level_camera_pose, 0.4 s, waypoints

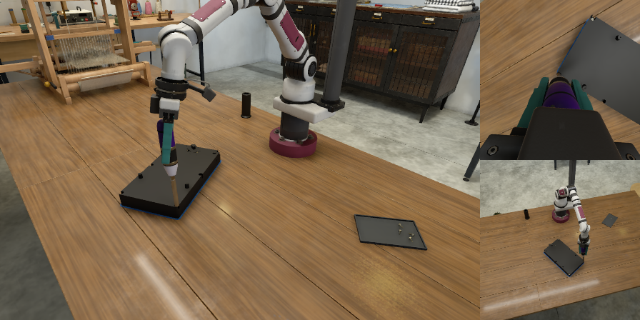R -167 358 617, -15 98 -13, -13 11 99, 34. Camera 538, 1 52 86, 100 -1 0
R458590404485598487487511599034

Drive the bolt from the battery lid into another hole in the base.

R458589404482598490487508599000
